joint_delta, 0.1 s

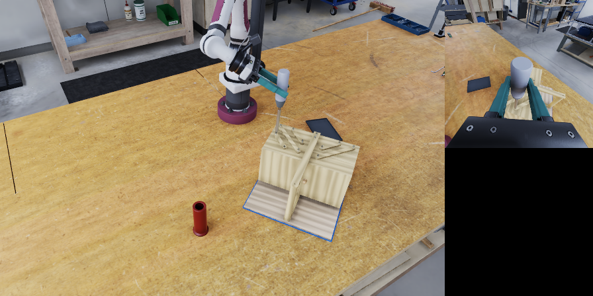R joints 47 8 116 34 95 29, 357 -75 338, 58 66 -48, 75 -66 0, 33. Camera 1007 -669 880, -64 38 -67, 50 86 1

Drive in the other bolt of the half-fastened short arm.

R500502502502498497467
